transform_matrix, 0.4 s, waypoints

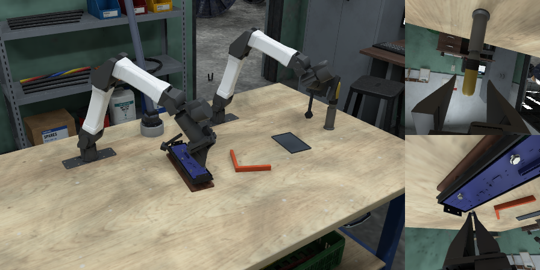R 425 -20 75, 34 43 -84, -78 63 0, 6. L 387 616 167, -15 91 -38, -99 -15 2, 66. Camera 1456 -687 853, -74 48 -48, 54 84 0
right matrix: -0.529 -0.775 0.345 0.425 -0.648 0.632 0.426 -0.020 -0.548 0.002 -0.836 0.075; gripper: 0.006
left matrix: 0.039 -0.989 -0.146 0.387 -0.381 -0.149 0.913 0.616 -0.924 0.020 -0.382 0.167; gripper: 0.066

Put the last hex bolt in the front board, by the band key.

right matrix: -0.528 -0.768 0.363 0.426 -0.653 0.640 0.405 -0.023 -0.543 -0.023 -0.839 0.073; gripper: 0.000
left matrix: 0.042 -0.988 -0.146 0.387 -0.380 -0.151 0.913 0.617 -0.924 0.018 -0.382 0.167
